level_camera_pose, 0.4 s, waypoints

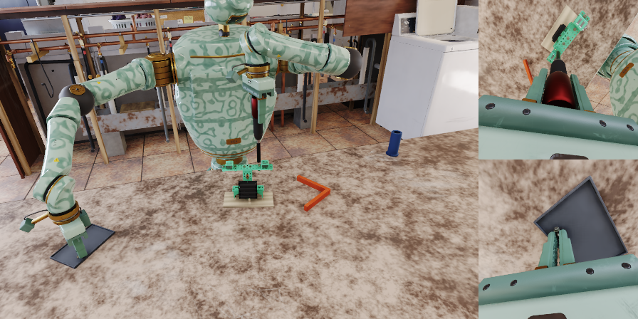R -459 613 614, 1 100 0, -66 0 76, 6. L 39 343 859, 0 100 -1, -38 1 92, 36. Base. Camera 1392, -2 49 87, 100 5 0
R385653403501600500434500576006 L510586465500600499462501592036 B500500500

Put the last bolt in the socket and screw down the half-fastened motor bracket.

R382653401500600501434499576008 L510585465500600499461501592000
